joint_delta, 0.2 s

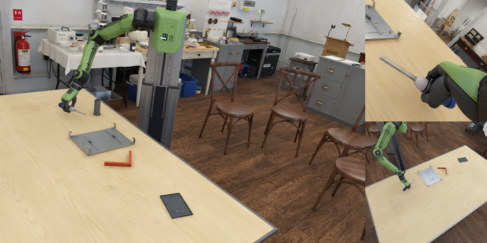R joints -44 54 84 -21 77, 215 -543 812, -5 -4 -100, 84 -54 -2, 5, tips 14 37 122, 24 58 124, 6 57 124, -10 43 56. Torso joints 850. Base. Camera 2087 -37 1657, -91 10 -40, 4 99 15

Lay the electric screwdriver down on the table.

R504488486492538495t501522491i498489496m500493497r500499500 B500500500
